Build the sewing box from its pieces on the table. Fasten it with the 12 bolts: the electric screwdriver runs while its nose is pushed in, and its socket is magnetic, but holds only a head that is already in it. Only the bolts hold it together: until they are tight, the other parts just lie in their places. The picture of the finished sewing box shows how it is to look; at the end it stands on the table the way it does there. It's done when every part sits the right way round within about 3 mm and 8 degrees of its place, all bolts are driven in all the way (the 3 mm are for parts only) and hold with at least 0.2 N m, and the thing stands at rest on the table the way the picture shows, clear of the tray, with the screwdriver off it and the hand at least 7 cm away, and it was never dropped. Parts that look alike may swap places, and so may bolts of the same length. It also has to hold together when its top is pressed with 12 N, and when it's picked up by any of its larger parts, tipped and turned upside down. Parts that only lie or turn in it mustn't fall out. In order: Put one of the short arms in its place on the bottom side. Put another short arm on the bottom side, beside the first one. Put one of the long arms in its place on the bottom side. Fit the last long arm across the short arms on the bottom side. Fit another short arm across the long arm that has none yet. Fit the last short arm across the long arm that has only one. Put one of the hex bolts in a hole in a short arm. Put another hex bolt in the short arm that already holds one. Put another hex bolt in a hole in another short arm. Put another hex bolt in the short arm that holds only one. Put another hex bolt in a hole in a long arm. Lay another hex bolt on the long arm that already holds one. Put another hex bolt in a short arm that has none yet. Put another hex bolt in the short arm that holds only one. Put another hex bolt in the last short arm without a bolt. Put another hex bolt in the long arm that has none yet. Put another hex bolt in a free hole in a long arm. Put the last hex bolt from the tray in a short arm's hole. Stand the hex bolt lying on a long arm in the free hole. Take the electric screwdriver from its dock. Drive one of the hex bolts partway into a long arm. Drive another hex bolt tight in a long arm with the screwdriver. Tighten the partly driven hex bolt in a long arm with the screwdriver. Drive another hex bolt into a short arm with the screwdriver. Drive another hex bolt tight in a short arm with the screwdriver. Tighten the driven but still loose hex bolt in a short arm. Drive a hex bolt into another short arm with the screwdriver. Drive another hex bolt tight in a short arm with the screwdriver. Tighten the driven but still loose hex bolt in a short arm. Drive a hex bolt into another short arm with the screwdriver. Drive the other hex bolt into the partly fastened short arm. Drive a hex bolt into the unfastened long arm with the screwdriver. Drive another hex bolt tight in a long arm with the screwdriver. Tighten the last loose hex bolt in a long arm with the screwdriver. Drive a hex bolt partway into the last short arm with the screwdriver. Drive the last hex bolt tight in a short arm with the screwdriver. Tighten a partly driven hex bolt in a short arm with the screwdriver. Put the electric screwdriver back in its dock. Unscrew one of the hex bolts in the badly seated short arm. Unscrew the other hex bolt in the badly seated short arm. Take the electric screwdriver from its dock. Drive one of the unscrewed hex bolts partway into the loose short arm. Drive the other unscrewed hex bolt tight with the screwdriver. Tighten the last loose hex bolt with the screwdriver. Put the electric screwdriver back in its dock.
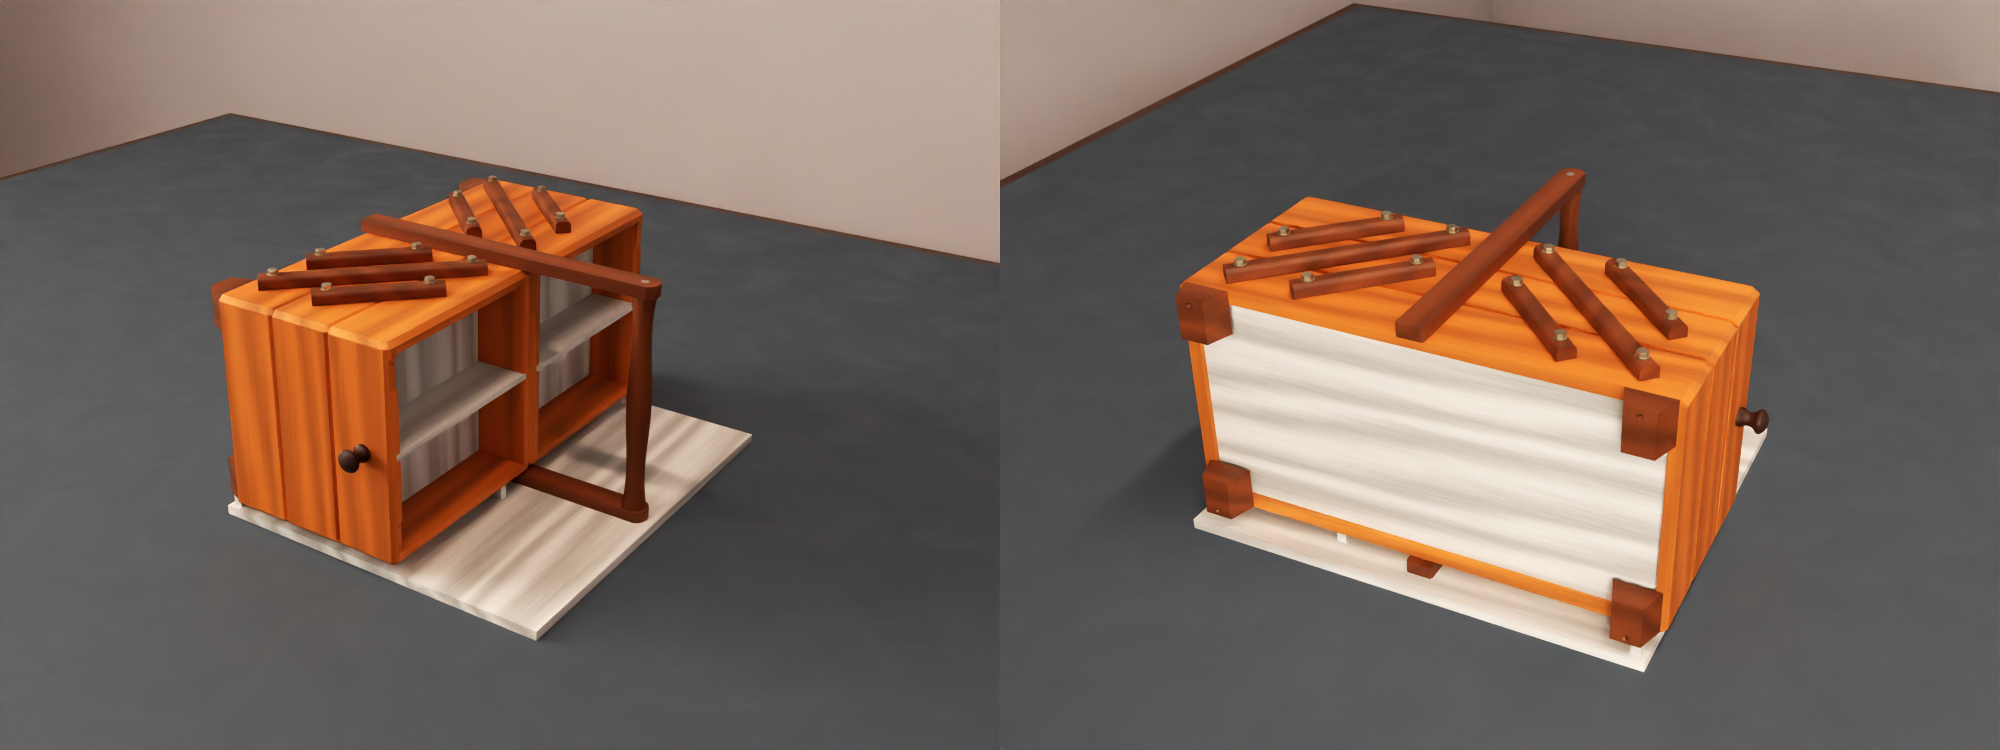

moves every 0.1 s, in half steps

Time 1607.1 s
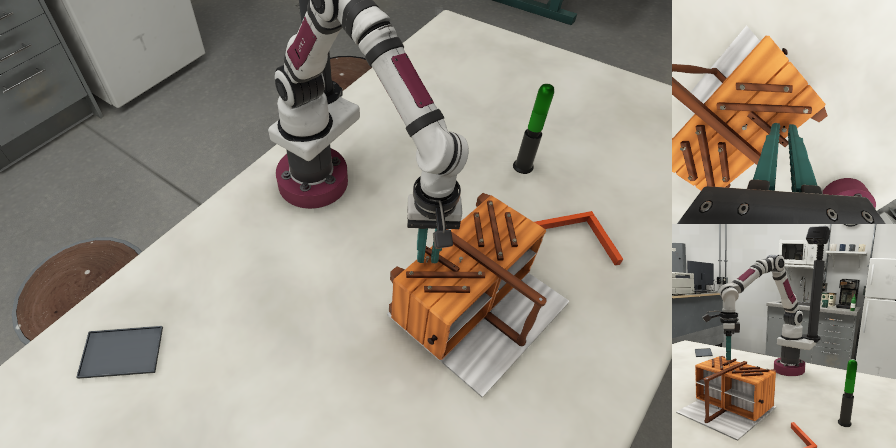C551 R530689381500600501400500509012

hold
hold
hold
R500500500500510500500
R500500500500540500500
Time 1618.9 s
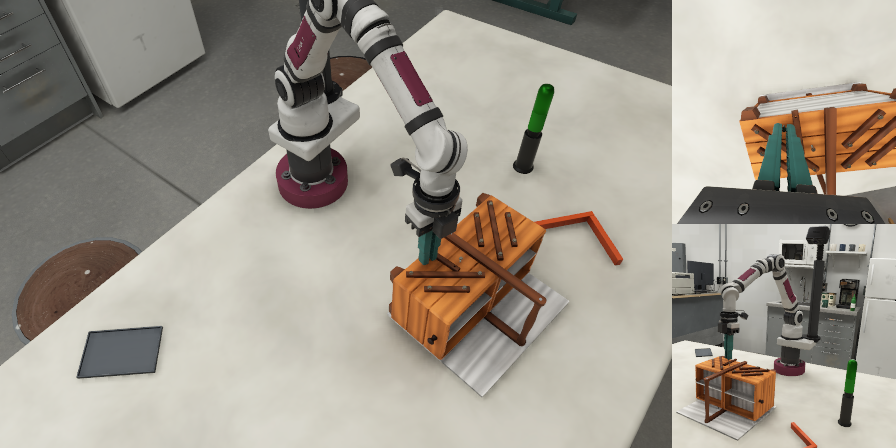C551 R530689382501600498583500556006

R500500500501416502500
R500500500500416500500
R500498500499418498500
R500498500498418501500
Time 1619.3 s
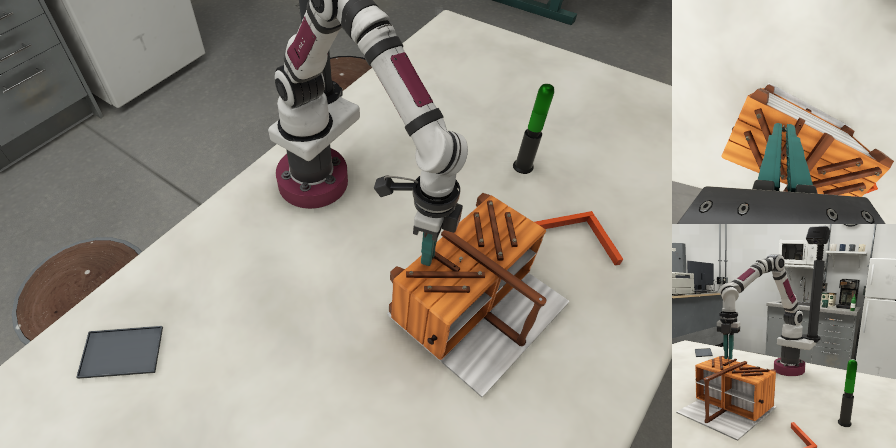C551 R530689382502600500535500594006

R500498500498418501500
R499500498500416500500
R499500498500416500500
R499500498498418501500
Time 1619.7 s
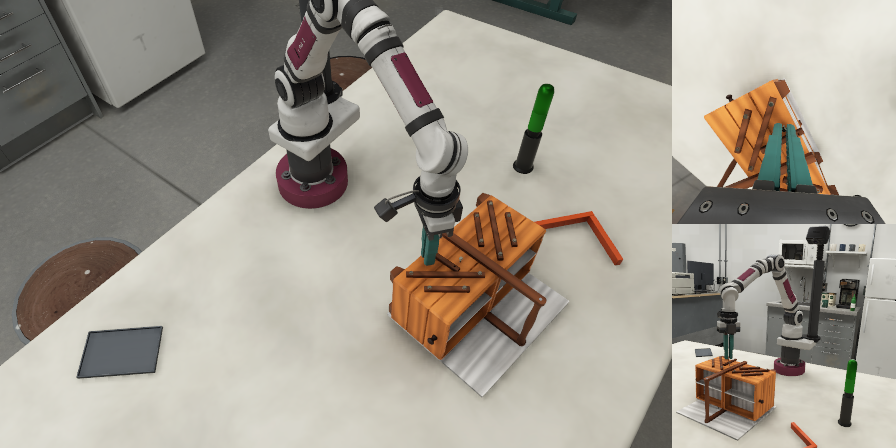C551 R530689382501600501474500597006

R499500498498418501500
R499500498500416500500
R499500498500416500500
R499500498497416500500
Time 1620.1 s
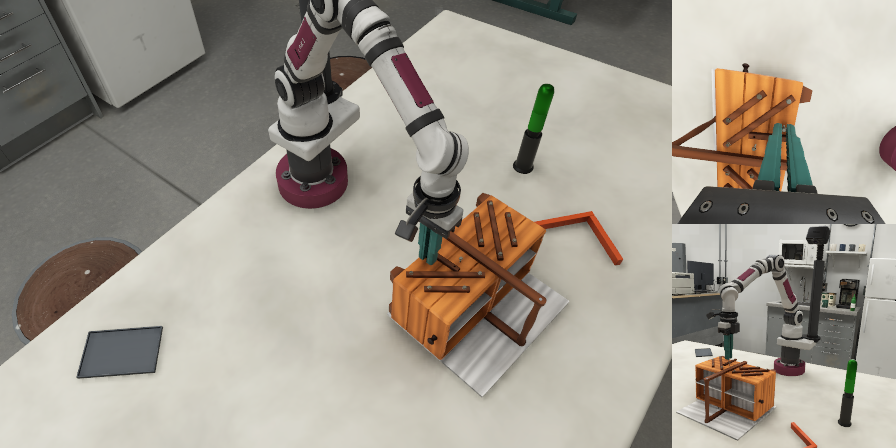C551 R530689382501600501428500569006

R499502498497416500500
R500502500498418501500
R500502500498438501500
R500502500500472500500
